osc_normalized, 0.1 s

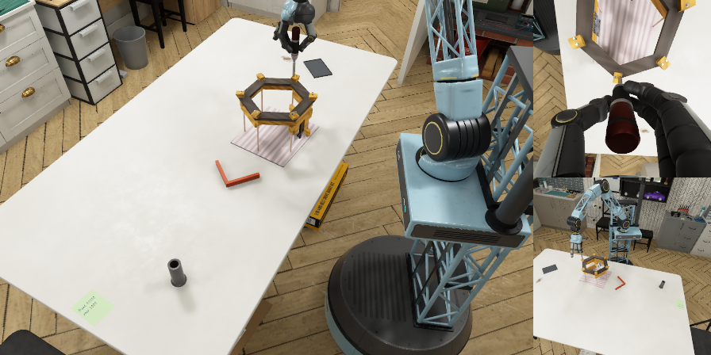R 542 -509 336, 3 0 -100, 96 -28 3, 15, tips 0 -23 174, 30 10 175, 0 15 177, -30 95 176. Base. Camera 464 934 1154, 9 -67 -73, -99 -13 0

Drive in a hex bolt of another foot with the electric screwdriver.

[0.000, 0.000, 0.000, 0.000, 0.000, 0.000, 0.99, 0.000, 0.000, 0.000, 0.000, 0.000, 0.000, 0.000, 0.000, 0.000, 0.000, 0.000, 0.000, 0.000, 0.000, 0.000]
